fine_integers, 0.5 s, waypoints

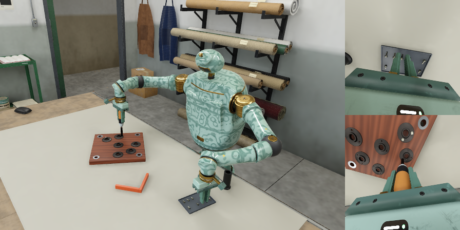R 513 -352 154, 1 0 -100, 0 -100 0, 31. L 522 370 35, 0 0 -100, 97 -23 0, 13. Base. Camera 1249 939 863, -61 -68 -42, -75 66 4
51317,-35235,15367,-31373,-43,-159,3110,52210,37038,3539,-24598,-19516,52,1254,0,0,0

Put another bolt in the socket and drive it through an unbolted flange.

51285,-35259,14755,-31386,-42,-181,31,52256,37006,3507,-24593,-19511,60,1254,1,-3,1
